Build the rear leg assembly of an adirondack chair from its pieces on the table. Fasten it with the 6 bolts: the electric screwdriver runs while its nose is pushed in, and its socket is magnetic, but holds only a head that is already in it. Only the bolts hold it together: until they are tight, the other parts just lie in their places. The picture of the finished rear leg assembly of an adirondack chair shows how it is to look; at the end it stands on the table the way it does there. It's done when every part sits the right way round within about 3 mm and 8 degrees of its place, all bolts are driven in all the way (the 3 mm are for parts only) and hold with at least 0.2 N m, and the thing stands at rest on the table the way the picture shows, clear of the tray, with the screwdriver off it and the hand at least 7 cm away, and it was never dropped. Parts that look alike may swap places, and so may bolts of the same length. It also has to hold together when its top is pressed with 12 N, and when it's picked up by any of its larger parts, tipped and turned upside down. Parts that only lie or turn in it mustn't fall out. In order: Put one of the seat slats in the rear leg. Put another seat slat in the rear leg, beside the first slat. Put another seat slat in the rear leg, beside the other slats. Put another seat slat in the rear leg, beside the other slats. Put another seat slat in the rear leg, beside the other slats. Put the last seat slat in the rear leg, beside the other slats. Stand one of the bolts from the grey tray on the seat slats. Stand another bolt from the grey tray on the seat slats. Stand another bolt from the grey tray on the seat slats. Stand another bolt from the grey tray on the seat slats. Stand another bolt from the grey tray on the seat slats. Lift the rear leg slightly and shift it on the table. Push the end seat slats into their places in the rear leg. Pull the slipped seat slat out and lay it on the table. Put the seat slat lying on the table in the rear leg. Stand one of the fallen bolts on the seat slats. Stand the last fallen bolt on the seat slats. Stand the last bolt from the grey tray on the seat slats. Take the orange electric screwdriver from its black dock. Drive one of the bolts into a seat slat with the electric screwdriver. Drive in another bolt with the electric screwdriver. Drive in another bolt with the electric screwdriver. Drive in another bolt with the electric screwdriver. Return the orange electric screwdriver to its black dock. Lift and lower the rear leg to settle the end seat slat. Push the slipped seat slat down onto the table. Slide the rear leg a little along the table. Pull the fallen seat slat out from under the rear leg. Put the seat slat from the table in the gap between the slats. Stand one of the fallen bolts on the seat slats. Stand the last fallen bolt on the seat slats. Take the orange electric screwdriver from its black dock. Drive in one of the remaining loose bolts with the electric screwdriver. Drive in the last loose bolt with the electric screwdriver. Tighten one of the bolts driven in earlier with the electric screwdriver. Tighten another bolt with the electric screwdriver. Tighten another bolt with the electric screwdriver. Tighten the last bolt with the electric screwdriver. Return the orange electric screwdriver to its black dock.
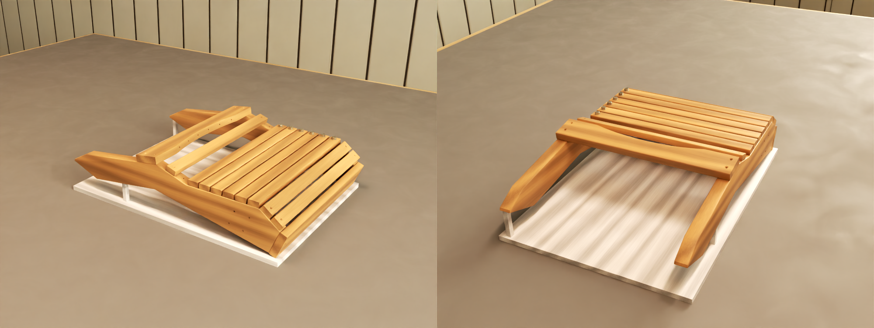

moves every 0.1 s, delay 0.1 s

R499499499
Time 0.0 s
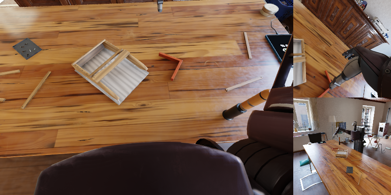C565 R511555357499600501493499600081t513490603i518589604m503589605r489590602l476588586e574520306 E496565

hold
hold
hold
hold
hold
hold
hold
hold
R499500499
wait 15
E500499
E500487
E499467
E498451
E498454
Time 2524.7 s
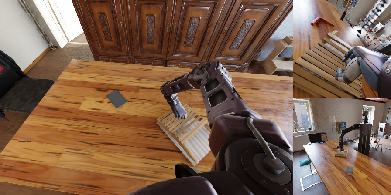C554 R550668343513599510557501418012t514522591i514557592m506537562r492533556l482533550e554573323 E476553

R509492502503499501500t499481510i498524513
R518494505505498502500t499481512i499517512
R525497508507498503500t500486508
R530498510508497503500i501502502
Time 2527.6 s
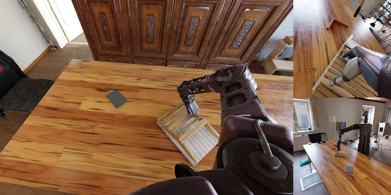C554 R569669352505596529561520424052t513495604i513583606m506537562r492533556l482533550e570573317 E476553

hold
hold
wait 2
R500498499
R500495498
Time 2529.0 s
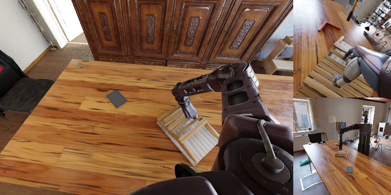C554 R562666342513597521560509421034t514508595i513572596m506537562r492533556l482533550e570570318 E476553

R485506478495502495500t500506500i501491497m500500499r500500499l500500499
R493502490497501497500t501517496i503482493m500500498r500500498l500501498
R497501495t503526490i505476486m500500497r500500497l501500498
Rt503525488i504479488l501501498
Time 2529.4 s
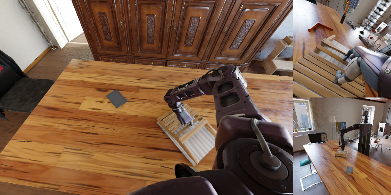C554 R557668334520597515559500419014t514520591i515557589m506537560r492533554l482533548e564574320 E476553

Rt499489501i497512504m500500502r500500502l500500502
Rt499480506i497519509r500500502l500500502
Rt498481506
Ri498507502l500500501
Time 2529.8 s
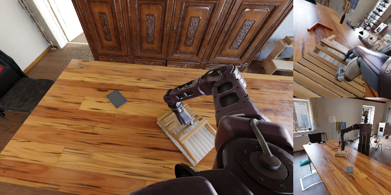C554 R557668334520597514559499419017t514519590i515561590m506537561r492533555l482533549e564574320 E476553

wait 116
R500499499
R500498499
R500495499
R500491499
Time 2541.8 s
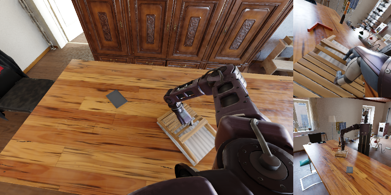C554 R557668334520597514559500419024t513514591i513564591m506537562r492533555l482533550e564574320 E476553

R500486499
R499481500500501500500e507485501
R496479500500503500500t501512499i501488500
R493480501500506500500e501485504
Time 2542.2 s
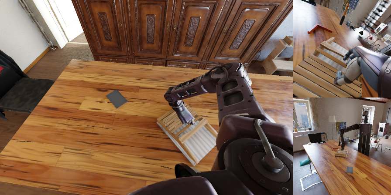C554 R557663334520597514559500419024t513514591i513564591m506537562r492533555l482533550e567571320 E476553

R487483502500511500500t501507499i500498499e494487505
R482486503500515501500t501508497i501493496m500500499r500501499l500500499
R478489504499518501500t502516492i503485491m500500497r500500498l500500498
R478491504499519500500t503522488i505479487r500500497e488499505
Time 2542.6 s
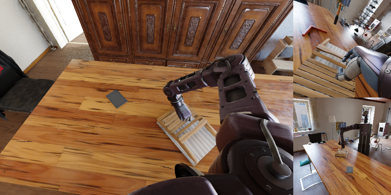C554 R553657335521597512548500412009t514525590i514556590m506537562r492534555l482533550e565566321 E476553

R477491504500520500500t503518490i504483491m500500497l501500498
R477491503500520500500t502512494i502489496m500500497r500500498l501500498e487496505
R477492502500520501500t501509497i501491498r500500498
R477491503500520501500t499491504i498507505m500500502r500501503l500500502e489497504
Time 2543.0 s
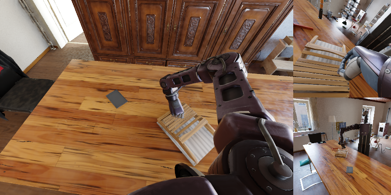C554 R545653337523597505523499403000t515536587i516545587m506537558r492534552l483533547e561565323 E476553

R477492503500520501500m499500505
R477491504500520501500i498508503
R478491503500520501500r500500502l500500502
R478490502500520501500m500500501l500500501e497497502
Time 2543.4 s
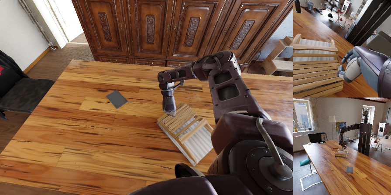C554 R536651338523597498496499400003t514528590i515551592m505537561r492534555l483533549e557566324 E476553

R478490502500520500500
R477490502500520500500
R477490503500520501500
R477491503500520501500
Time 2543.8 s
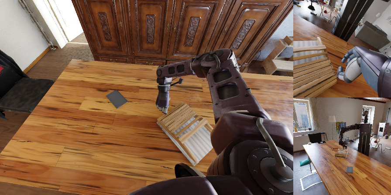C554 R528646339521597492469499405006t514527591i515553592m505537562r492534556l482533550e556564325 E476553

R477492504501520501500
R476492503501520501500
R476491503500520501500
R477491503500520501500
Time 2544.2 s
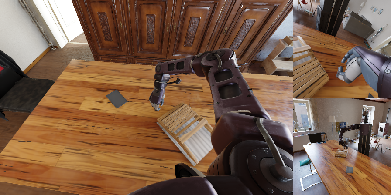C554 R519643341517598488445499417006t514527591i515553592m505537562r492534556l482533550e556564325 E476553

R478491503501520501500
R478491503501520500500
R478490502501520500500
R478490502500520501500
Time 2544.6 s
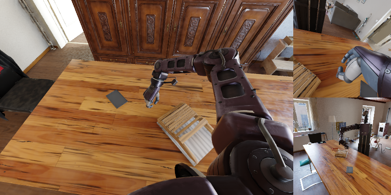C554 R510640342513598484424499435006t514527591i515553592m505537562r492534556l482533550e557563325 E476553

R478490502501520501500
R478491502501520501500
R478491502501520501500
R478491502501520501500
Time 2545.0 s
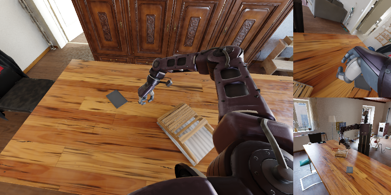C554 R502637343508598482410499457006t514527591i515553592m505537562r492534556l482533550e559561324 E476553

R478491502501520501500
R478492502500520500500
R477491503500520500500
R478491502501519500500
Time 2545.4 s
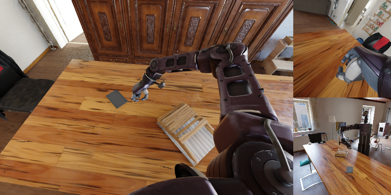C554 R493633344502598481401499483006t514527591i515553592m505537562r492534556l482533550e560558324 E476553

R481492501501517501500
R485493500501513501500
R490495500501509501500
R494497500
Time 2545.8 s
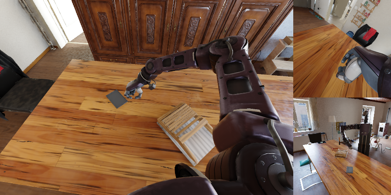C554 R486630345497598481400498506006t514527591i515553592m505537562r492534556l482533550e558554325 E476553

R497499499500502499500
hold
hold
hold
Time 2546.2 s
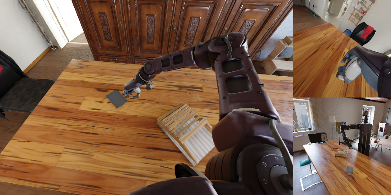C554 R484630345497598482401499511006t514527591i515553592m505537562r492534556l482533550e557553326 E476553

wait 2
B499498500
B494491500
B488481500
B481470500
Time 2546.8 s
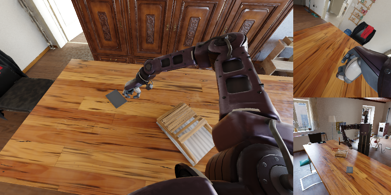C554 R485630345497598482401499511006t514527591i515553592m505537562r492534556l482533550e558553325 E476553

B475460500
B470453500
B466448500
B464444500
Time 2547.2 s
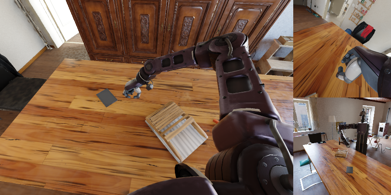C554 R485630345497598482401499511006t514527591i515553592m505537562r492534556l482533550e555553326 E476553

B463442500
B464442500
B465445501
B468450501
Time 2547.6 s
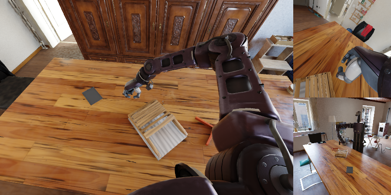C554 R484630345497598482401499511006t514527591i515553592m505537562r492534556l482533550e553553326 E476553

B472456500
B477464500
R498500500 B483473500
B489483500
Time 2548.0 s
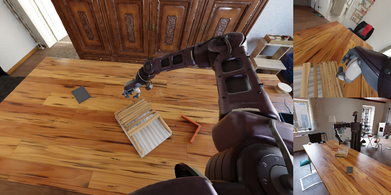C554 R484630345497598482401499511006t514527591i515553592m505537562r492534556l482533550e554553326 E476553

B495493500
hold
hold
hold
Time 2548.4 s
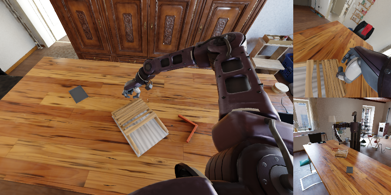C554 R484630345497598482401499510006t514527591i515553592m505537562r492534556l482533550e557553326 E476553

hold
hold
hold
hold
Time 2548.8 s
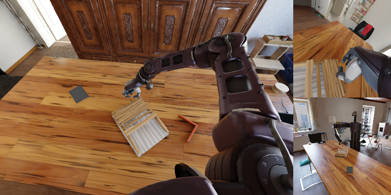C554 R484630345497598482401499511006t514527591i515553592m505537562r492534556l482533550e557553326 E476553

hold
hold
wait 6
Re504505499
R499498499
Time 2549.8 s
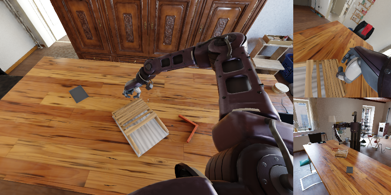C554 R485630345497598482401499511006t514527591i515553592m505537562r492534556l482533550e557553326 E476553

Re505507498
hold
Re505509498
hold
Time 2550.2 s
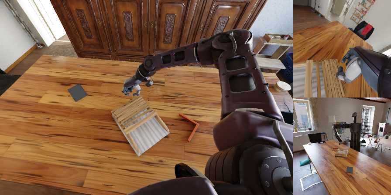C554 R484625345497598482401499511006t514527591i515553592m505537562r492534556l482533550e558550325 E476553

Re505511497
Re505510496
R500500498e505513496
Re505511495
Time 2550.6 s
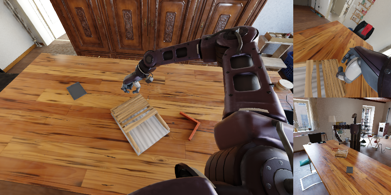C554 R484619346497598482401499511006t514527591i515553592m505537562r492534556l482533550e560548325 E476553

Re504512495
Re503513495
Re503514494
Re503514494
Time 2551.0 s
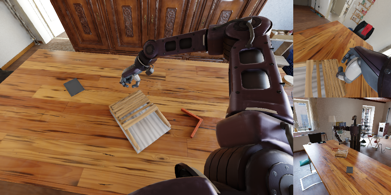C554 R485608345497598482401499511006t514527591i515553592m505537562r492534556l482533550e562542324 E476553

Re502514494
Re502514494
Re501514494
Re501514494
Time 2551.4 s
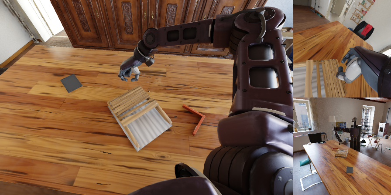C554 R485598345497598482401499511006t514527591i515553592m505537562r492534556l482533550e563537322 E476553

Re500514494
R499500499e500513494
Re500512495
Re500511495
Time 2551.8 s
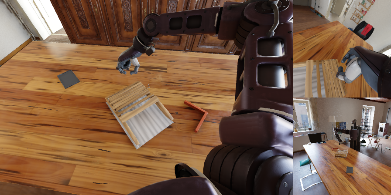C554 R485588345497598482401499511006t514527591i515553592m505537562r492534556l482533550e564532321 E476553

hold
Re500508497
hold
Re501509498
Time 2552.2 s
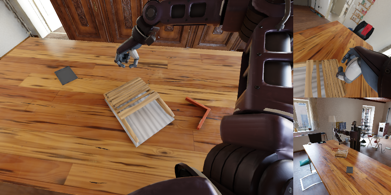C554 R484581346497598482401499511006t514527591i515553592m505537562r492534556l482533550e564527320 E476553

hold
hold
hold
hold
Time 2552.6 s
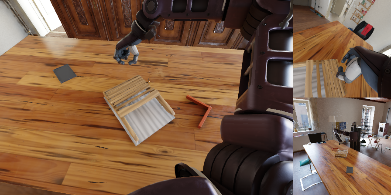C554 R485578346497598482401499511006t514527591i515553592m505537562r492534556l482533550e564526319 E476553

hold
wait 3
R500502499
R500508499e501509499
R499516499e500518499
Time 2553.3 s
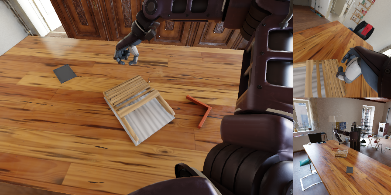C554 R485578346497598482401499511006t514527591i515553592m505537562r492534556l482533550e564526319 E476553

R499523499e500526499
R499528499e501530500
R500532499e501533500
R500533499e501535499
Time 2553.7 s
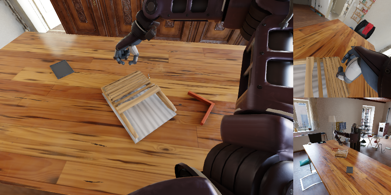C554 R485578346497598482401499511006t514527591i515553592m505537562r492534556l482533550e564525319 E476553

R500533499e500535499
R499530498e499532498
R499524498e499526497
R499517499e499519496
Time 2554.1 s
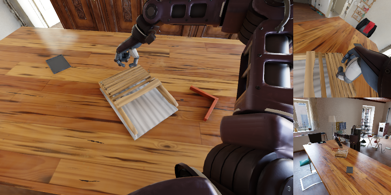C554 R485581345497598482401499511006t514527591i515553592m505537562r492534556l482533550e564528320 E476553

R500508499
hold
hold
hold
